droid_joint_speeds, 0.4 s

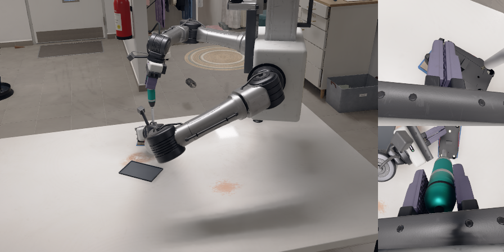R joints 94 23 -84 107 82 -89 -116, 505 -22 281, 25 9 -96, 33 -94 0, 32. L joints 69 33 -104 102 -19 -20 -87, 546 0 72, 55 -76 -35, -81 -59 0, 1. Torso joints 285. Base. Camera 62 1579 948, 16 -87 -46, -99 -17 -2

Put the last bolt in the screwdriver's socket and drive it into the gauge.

[-0.12, 0.10, -0.07, 0.17, -0.14, 0.09, 0.02, 1.00, -0.09, -0.06, 0.02, -0.04, -0.06, -0.04, 0.00, 0.94, 0.000, 0.000, 0.000, 0.000]
